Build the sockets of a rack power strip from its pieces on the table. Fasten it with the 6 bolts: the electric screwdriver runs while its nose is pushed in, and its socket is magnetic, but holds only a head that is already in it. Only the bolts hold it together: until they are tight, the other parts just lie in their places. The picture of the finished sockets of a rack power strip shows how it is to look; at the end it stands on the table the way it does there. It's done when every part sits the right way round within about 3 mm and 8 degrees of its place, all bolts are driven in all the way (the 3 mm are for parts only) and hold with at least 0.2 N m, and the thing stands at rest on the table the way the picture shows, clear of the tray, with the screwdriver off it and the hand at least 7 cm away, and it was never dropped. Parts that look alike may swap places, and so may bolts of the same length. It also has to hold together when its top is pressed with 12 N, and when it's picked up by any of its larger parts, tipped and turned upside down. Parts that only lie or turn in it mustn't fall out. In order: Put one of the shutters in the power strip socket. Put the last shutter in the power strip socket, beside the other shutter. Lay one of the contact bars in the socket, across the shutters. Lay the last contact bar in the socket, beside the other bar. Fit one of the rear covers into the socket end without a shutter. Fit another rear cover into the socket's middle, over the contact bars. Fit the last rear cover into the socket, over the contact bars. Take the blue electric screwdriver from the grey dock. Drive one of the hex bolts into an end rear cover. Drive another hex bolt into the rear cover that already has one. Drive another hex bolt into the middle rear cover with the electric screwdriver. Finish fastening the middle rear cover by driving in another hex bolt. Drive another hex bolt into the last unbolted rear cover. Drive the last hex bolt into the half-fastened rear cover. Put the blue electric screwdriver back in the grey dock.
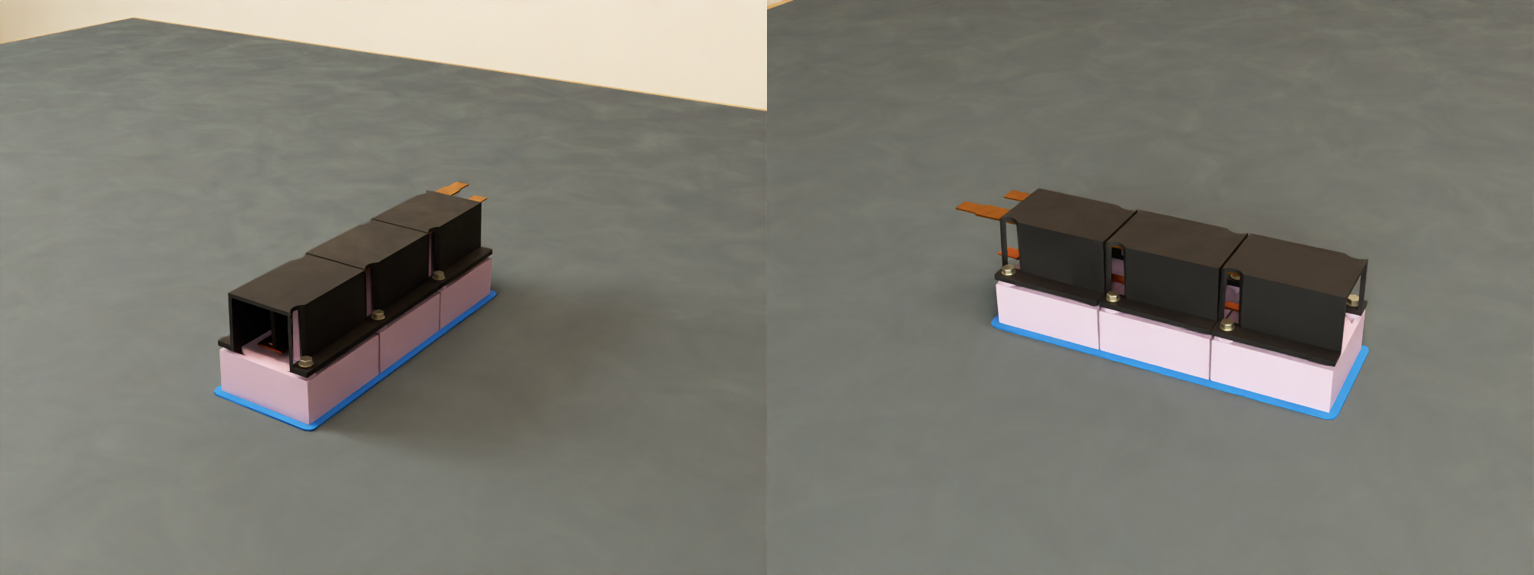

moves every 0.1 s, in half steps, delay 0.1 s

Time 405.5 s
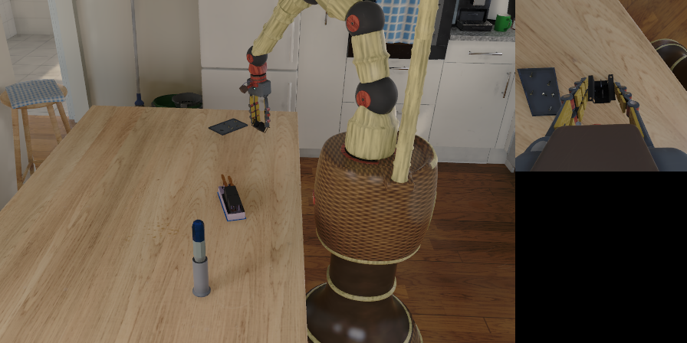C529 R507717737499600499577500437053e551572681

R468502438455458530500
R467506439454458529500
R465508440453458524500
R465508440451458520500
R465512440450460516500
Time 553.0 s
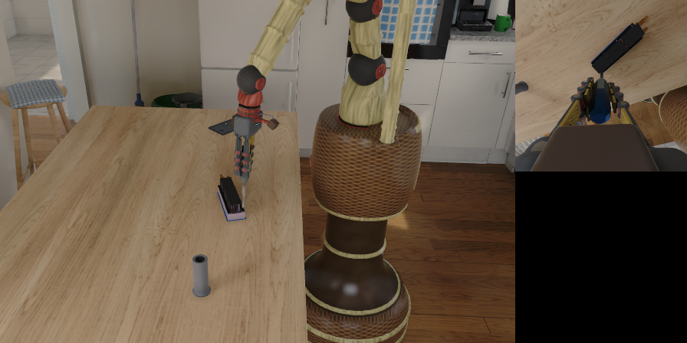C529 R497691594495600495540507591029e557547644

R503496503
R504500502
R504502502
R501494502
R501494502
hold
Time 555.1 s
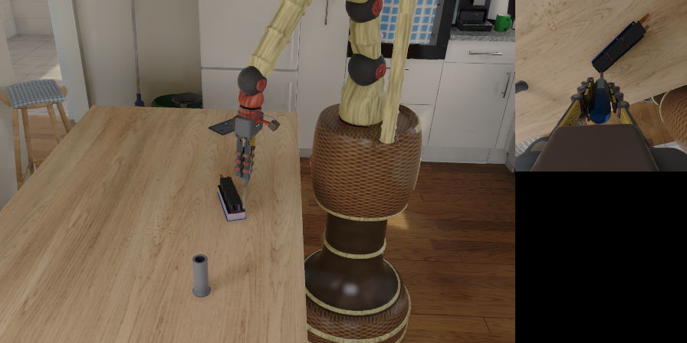C529 R498692594494600495540507591029e557547644

R497494505
R497494500
R499494496
R503496495
R507496499
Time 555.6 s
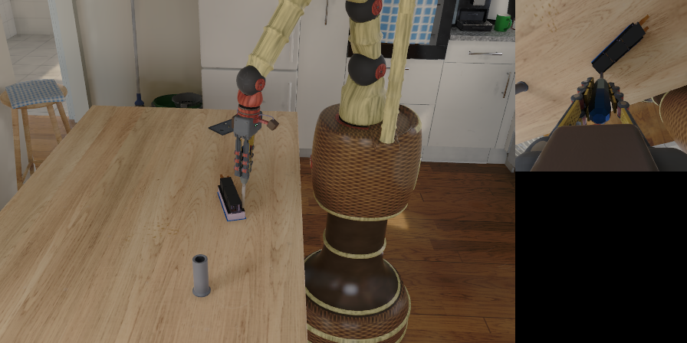C529 R497692594495600495540507591029e556547644

R510496502
R508494506
R505496509
R498498507
R494498502
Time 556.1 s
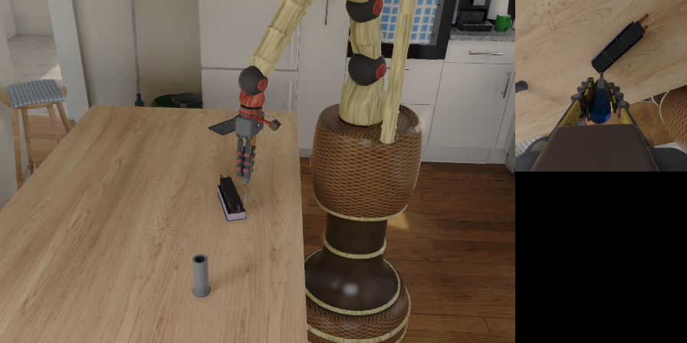C529 R498692594494600495540507591029e557547644

R497496500
R504494499
hold
hold
hold
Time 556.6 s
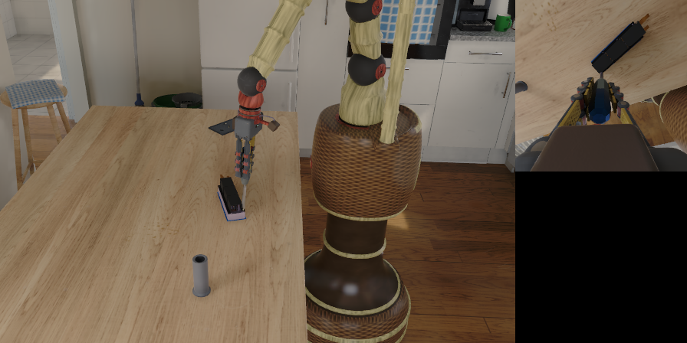C529 R497692594494600495540507591029e557547644

hold
hold
hold
R504496502
R504498502
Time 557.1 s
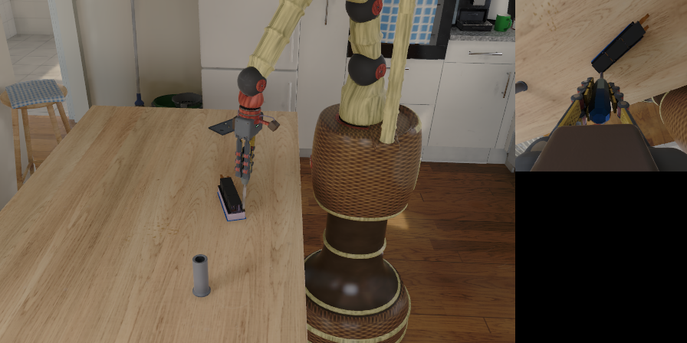C529 R497692594495600495540507591029e557547644

R501498502
R501498502
R501498502
R503494503
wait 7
R500496503
R498496504
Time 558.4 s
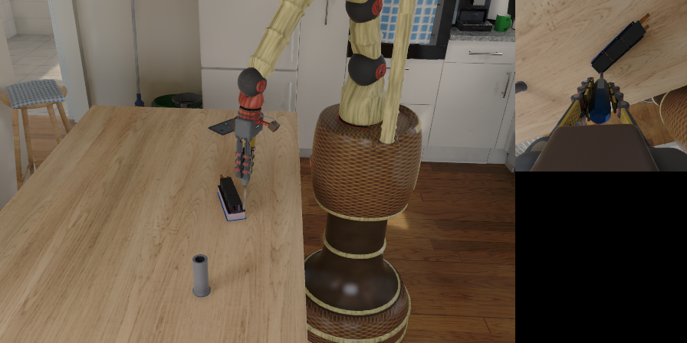C529 R497693594495600495540507591029e556547644

R498496501
hold
R502496499
R504496499
hold
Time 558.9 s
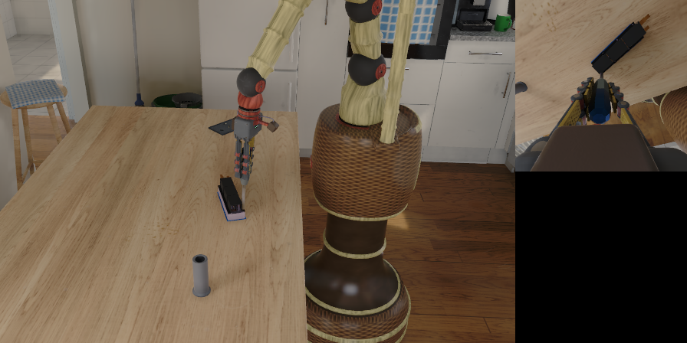C529 R497693594495600495540506591029e556548643

R504496505
R502494506
R501494507
hold
R500494503
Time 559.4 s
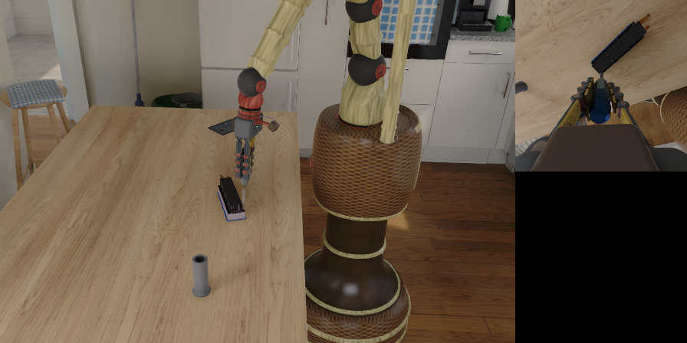C529 R497693594495600494540507591029e556547644

R502496499
R502496496
R506496498
R507496502
hold
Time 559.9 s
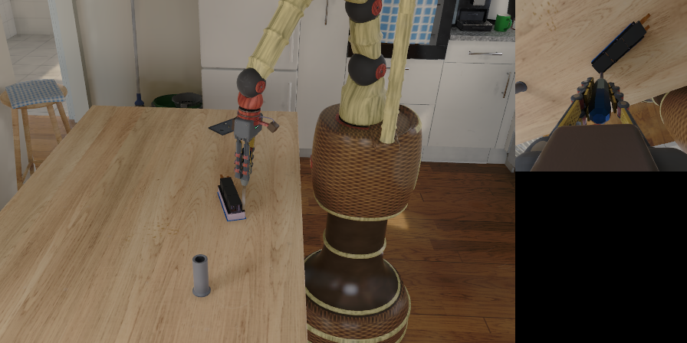C529 R497693593494600496540506591029e556547643

R503496503
hold
hold
hold
hold
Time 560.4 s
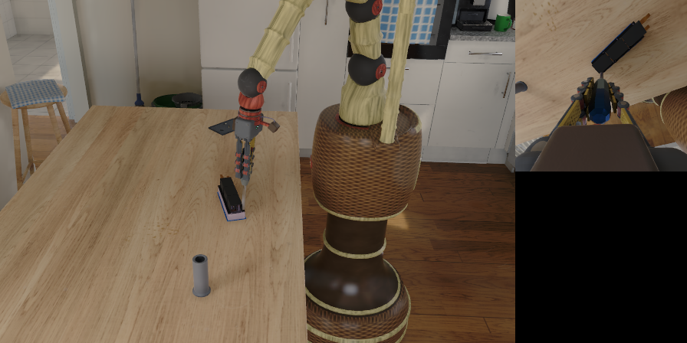C529 R497693594494600495540507591029e556547644

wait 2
R503498503
R503502503
R503504503
hold
R501504502
hold
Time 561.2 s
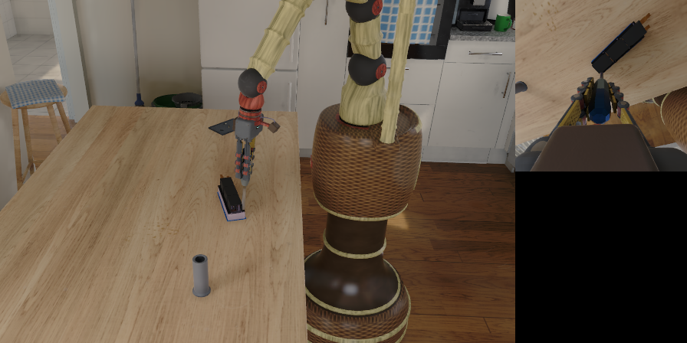C529 R497693594494600495540507591029e556548643

hold
R503504503
hold
hold
hold
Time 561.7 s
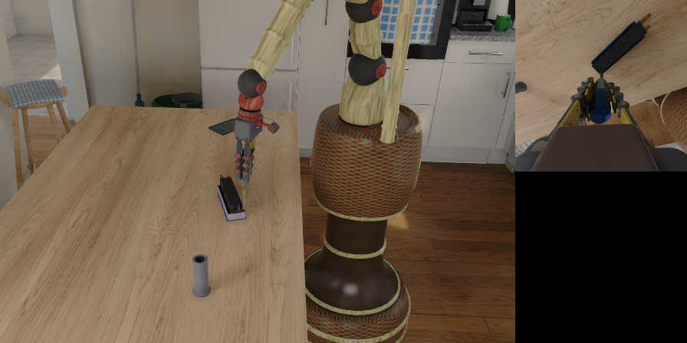C529 R497694594494600495540507591029e556548643

R504504502
hold
hold
R503504503
hold
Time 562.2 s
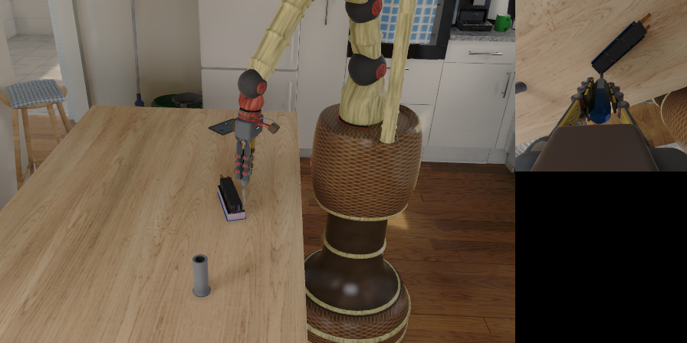C529 R497694594494600495540507591029e556548643

hold
R504504502
hold
hold
R503504503
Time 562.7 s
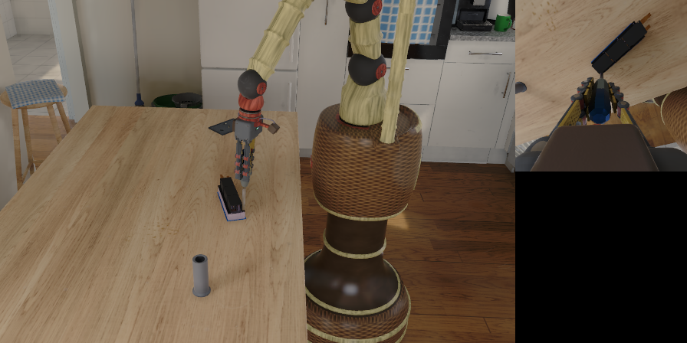C529 R497694594494600495540507591029e556548643

hold
hold
hold
R504506502
hold
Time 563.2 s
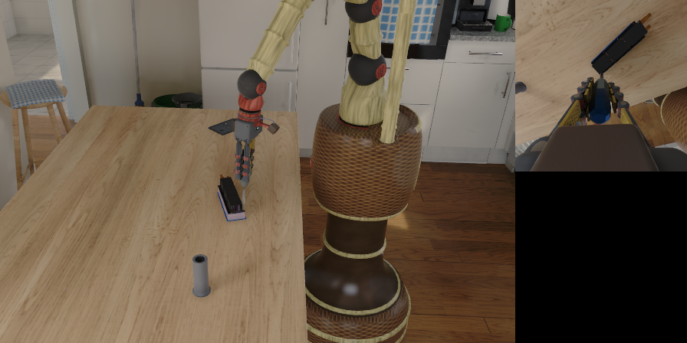C529 R497694594494600495540507591029e555548643

hold
hold
hold
hold
hold
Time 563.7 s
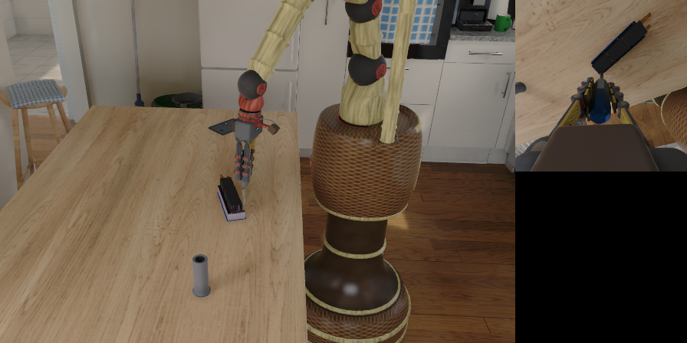C529 R497694593494600495540507591029e555548643

hold
hold
hold
hold
hold
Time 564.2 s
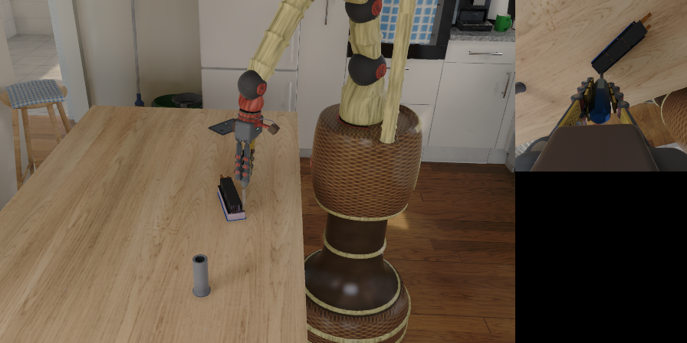C529 R497694593494600495540507591029e555548643

R504506505
hold
hold
hold
hold
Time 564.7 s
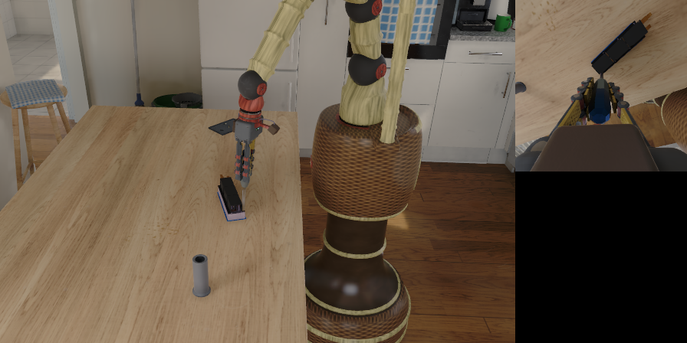C529 R497695594494600495540507591029e555548643

hold
R504504502
hold
hold
hold
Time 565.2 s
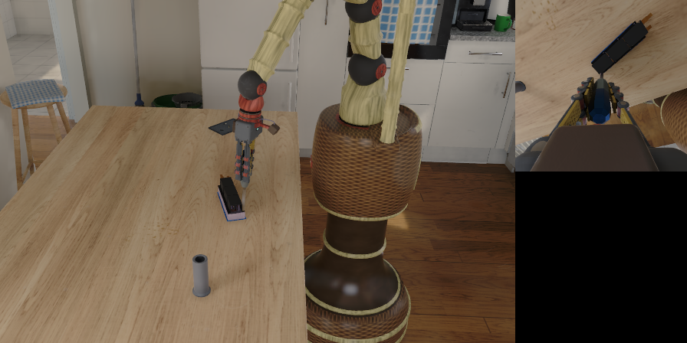C529 R497695594494600495540507592028e555548643

R503504503499500498500e498518501
hold
hold
R507502502498500501500
R507502502500500503500
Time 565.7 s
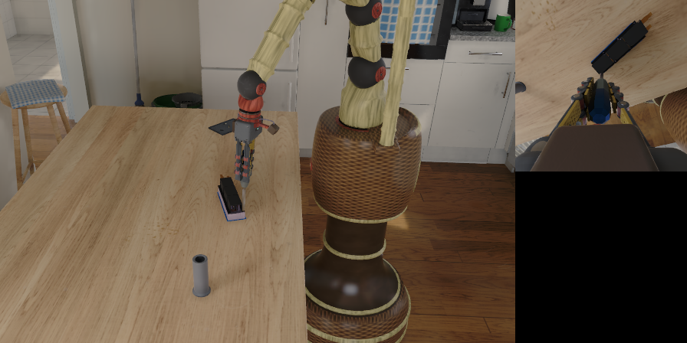C529 R497695594494600495540507591028e556550644

R511500504498500507500
R518500509495500512500
R526500512493500519500
R531498515494500524500
R534498513494500526500
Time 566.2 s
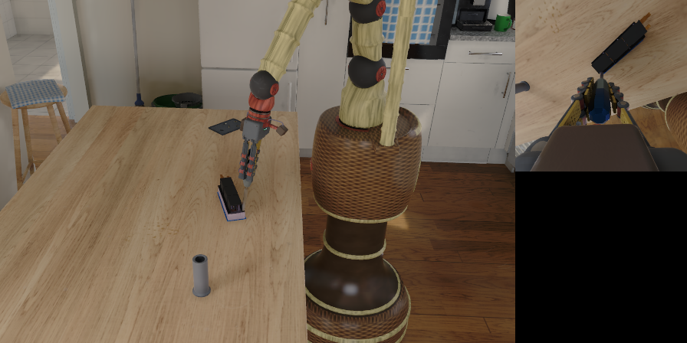C529 R501695595481598491539516591028e565546648

R537498510495500525500
R535492507496500519500e553516531
R532484507494500515500
R525472505
R508464501
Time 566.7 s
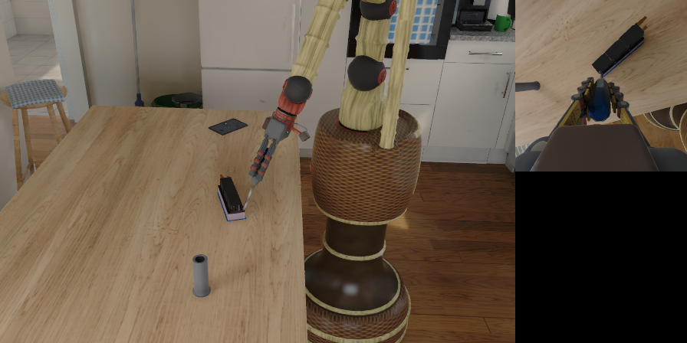C529 R510693597461591486534529590028e579548657

R493466498502500493500
R479468497506500485500
R465468496508500475500e446474467
R457474492508500467500
R454478489507500468500
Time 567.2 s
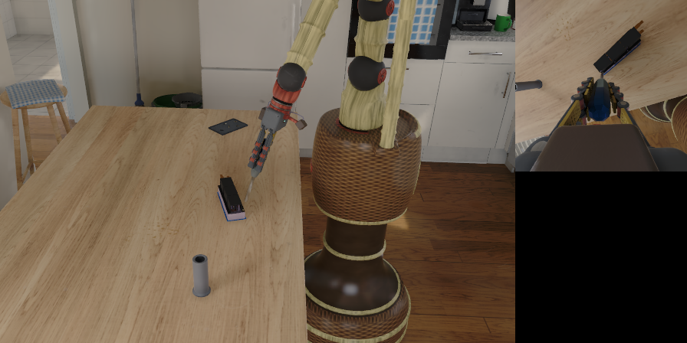C529 R504686596474596490537519591028e570542652

R464488494507500471500
R472486495504500481500
R485490497502500487500
R493494501500500494500
hold
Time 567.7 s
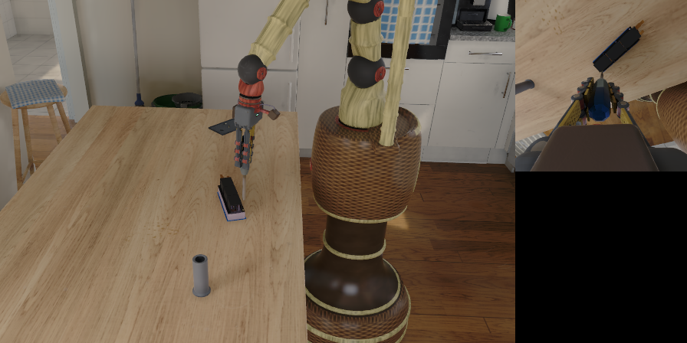C529 R496684594495600494540507591028e560545648

R503496503
hold
hold
hold
hold
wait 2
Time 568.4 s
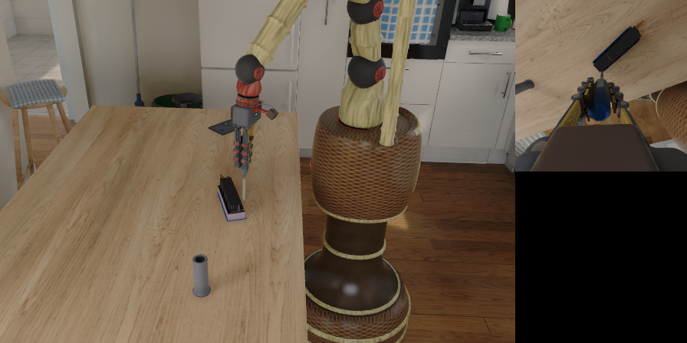C529 R496684594495600494540507591028e560545648

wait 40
R501492510500502500500
R500490521500504500500
R499486543500508500500
R498484562500512500500
R491478579500514500500
R487478590501518502500
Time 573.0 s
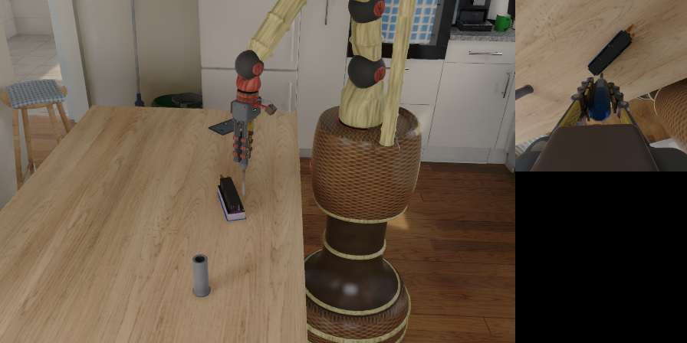C529 R495682604495600494546507588028e563542655

R485480597503520500500
R485484599503518500500
R486486598502518499500
R489488598503518500500
R492494599503520500500
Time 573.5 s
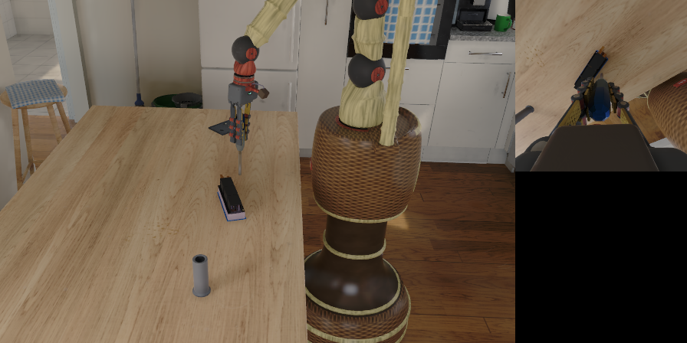C529 R491679630495600495561507579028e566539666

R493498597503520500500
R492498596503520500500
R488494597503518500500
R486496598503518500500
R485500597503518500500
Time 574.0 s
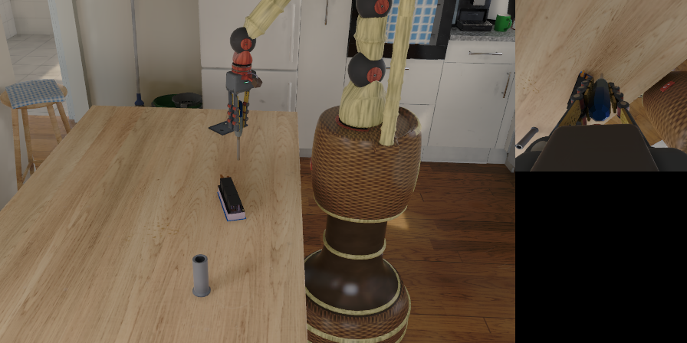C529 R488679658495600497575506566028e567538675

R485502597503520500500
R485502597503520500500
R487502600501518502500
R489502601501518502500
R489502598503520500500
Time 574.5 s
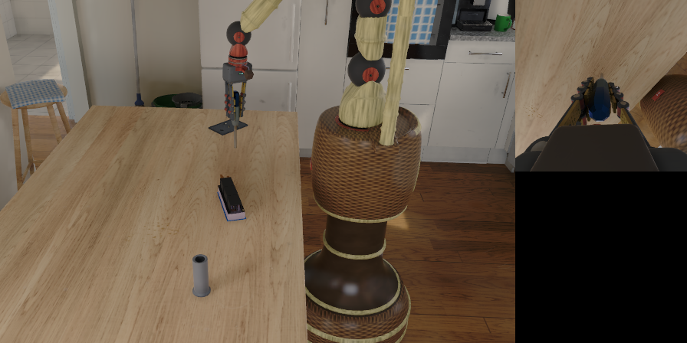C529 R485680681494600498584506554028e564539682

R486502598504520499500
R485504597503518500500
R485504597502518499500
R486506598502518499500
R485506599503518500500
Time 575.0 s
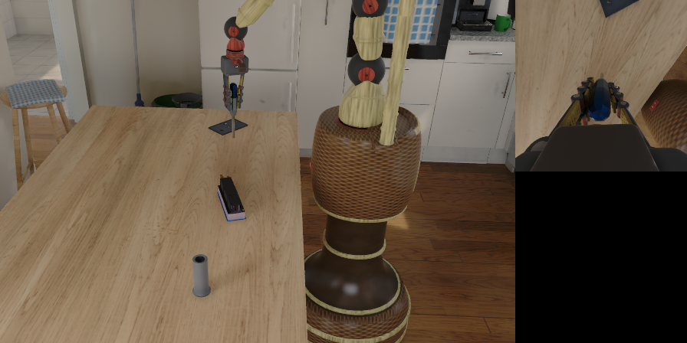C529 R481682706495600499592505538028e558541691

R486508598503520500500
R489510598503520500500
R487512600503518500500
R486514601503518500500
R486514598503518500500
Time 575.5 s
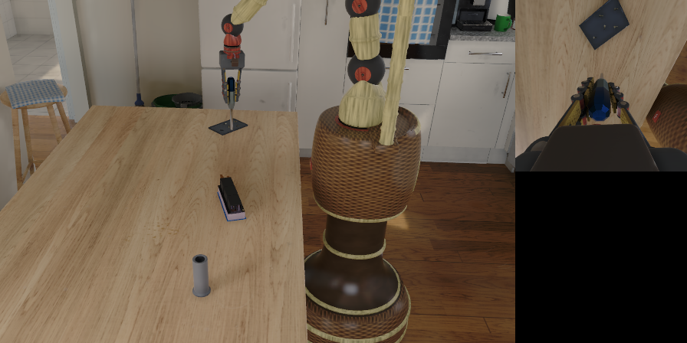C529 R478686732496600500598504522028e550546702

R488514594501518502500
R487518593501518502500
R486520595503518500500
R488524591503518500500
R490522581503516500500
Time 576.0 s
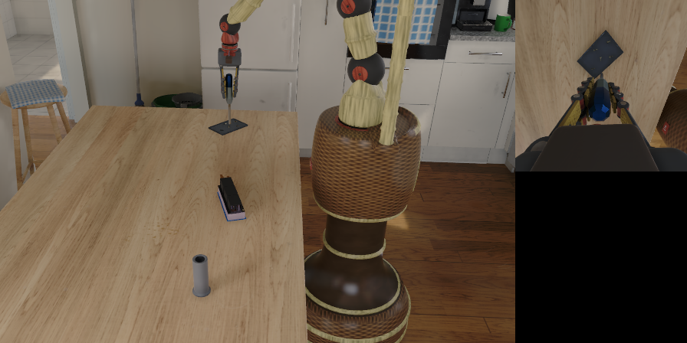C529 R474692758496600501600504505028e543555716

R495518562503510500500
R498510538503506500500
R501502517503504500500
hold
hold
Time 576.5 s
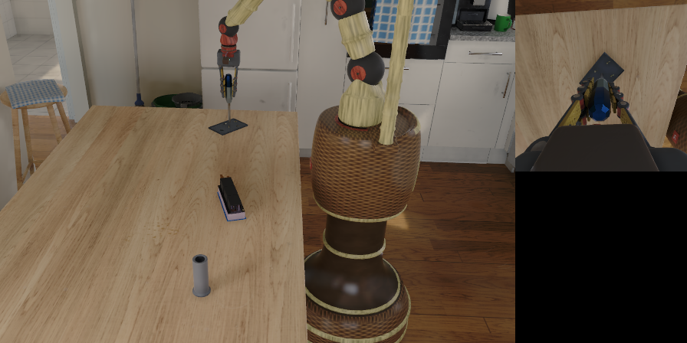C529 R473697770497600502600503497028e540559722

R499496498
hold
R502496499
hold
hold
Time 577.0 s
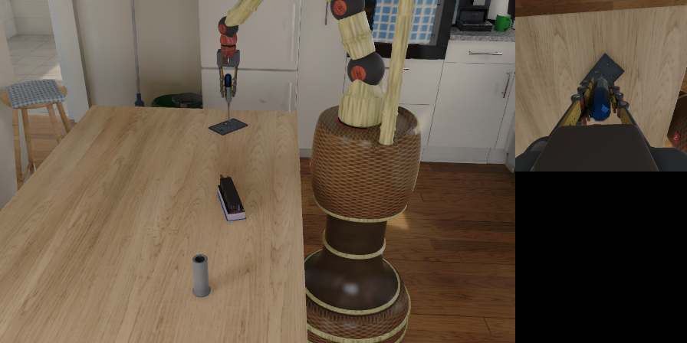C529 R473697770497600502600503497028e540559722

hold
hold
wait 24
R500496494
R499498490
R500498487
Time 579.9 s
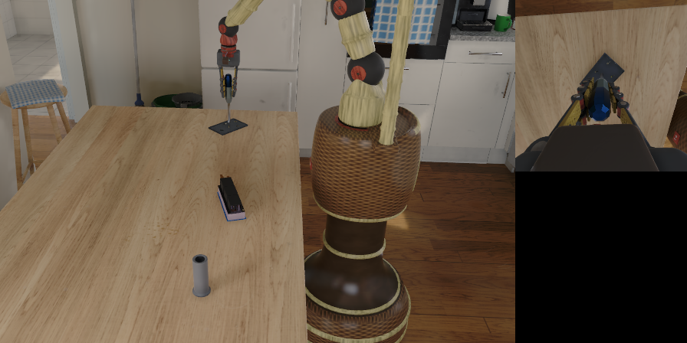C529 R473697769497600502600503497028e540559721

R502498487
R502498487
R502498487
R502496487
R504496489
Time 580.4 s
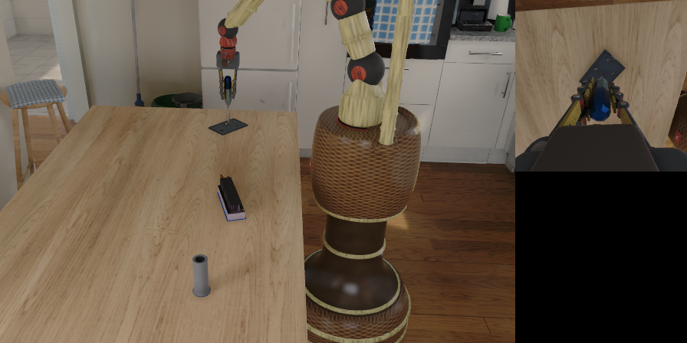C529 R473698766497600502600503497028e540559720

R504498489
R502500490
R500502494
R500502497
R503502497
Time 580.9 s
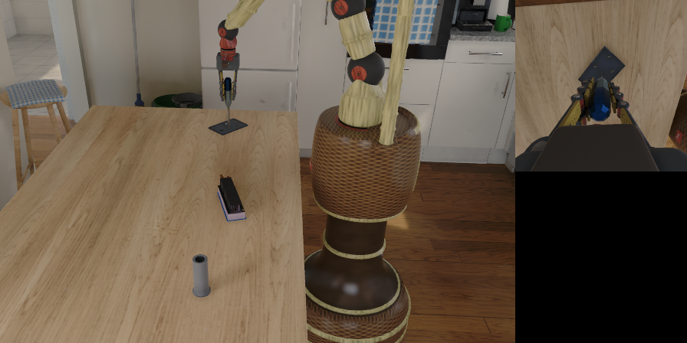C529 R473699765497600503600503497028e539559720

R503494497
hold
hold
hold
hold
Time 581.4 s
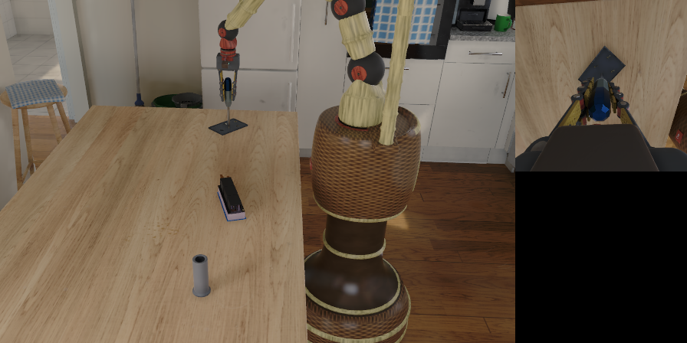C529 R473699765497600502600503497028e539559720

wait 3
R500496497
hold
R502494496
hold
R505494496
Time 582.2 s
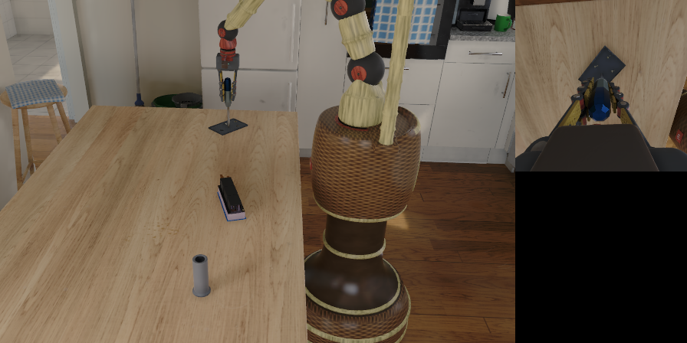C529 R473699764497600502600503497028e539559720

R506494498
R504494502
hold
R501496502
R500496500
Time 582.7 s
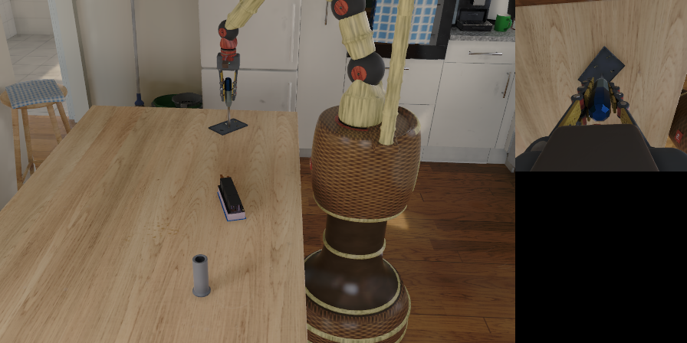C529 R473699765497600502600503497028e539559720

R500494497
hold
hold
hold
hold
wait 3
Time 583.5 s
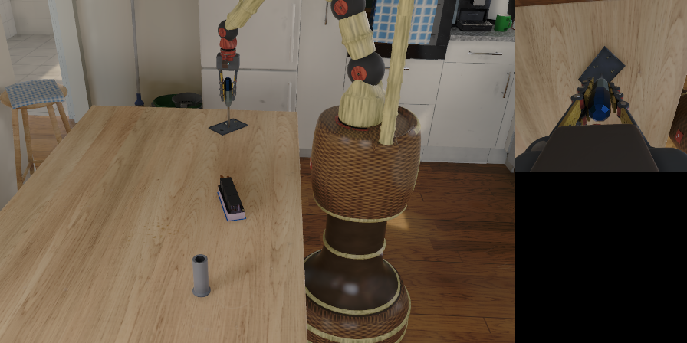C529 R473699765497600502600503497028e539559720

R502496496
R502498496
hold
R502494499
hold
hold
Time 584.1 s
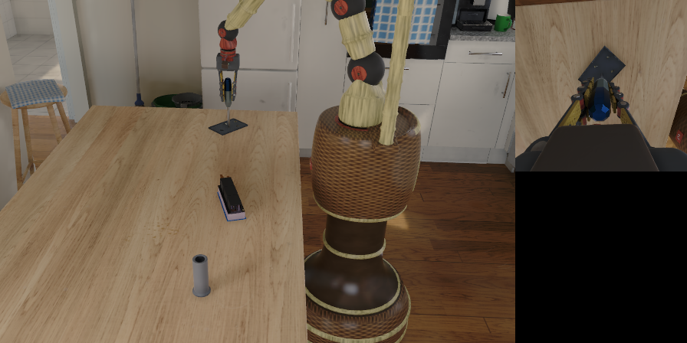C529 R473699765497600502600503497028e539559720

hold
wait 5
R502496499
R500496497
R502498496500502500500
R500498487500508500500
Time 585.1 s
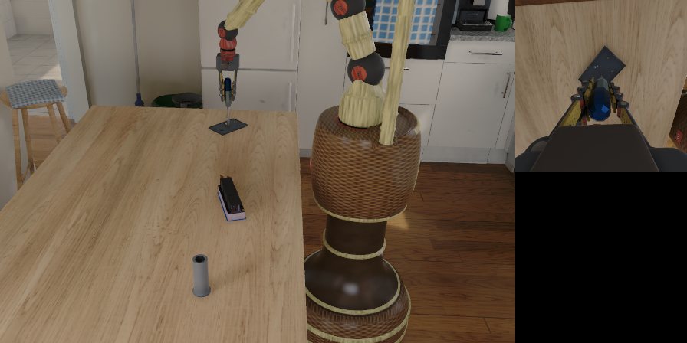C529 R473699764497600502600503497028e539559720

R499498477498514501500
R497498469498520501500
R497498463500526500500
R499498462500530500500
R497496463500528500500
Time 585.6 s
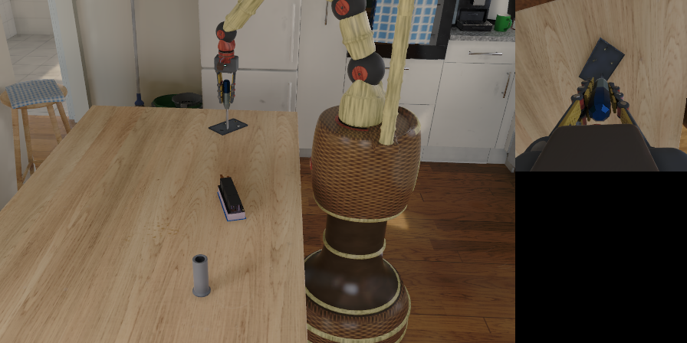C529 R472699757497600504597504477028e539558716

R498496467498522501500
R499496474498514501500
R501496483
R501496489500502500500
R502494493
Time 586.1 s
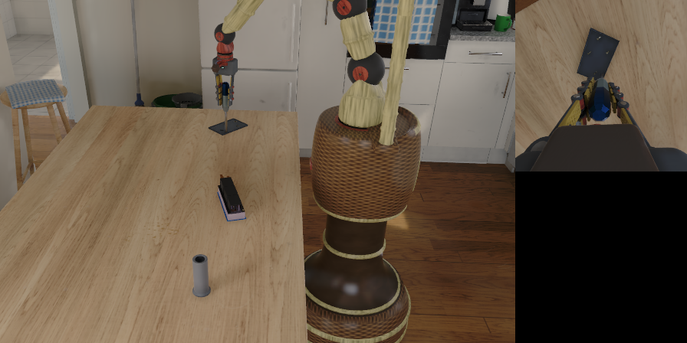C529 R471699751497600504594504465028e539557713

R503492495
R504490502496502501500
R506488513490504503500
R513488528481506508500
R519492541470510515500
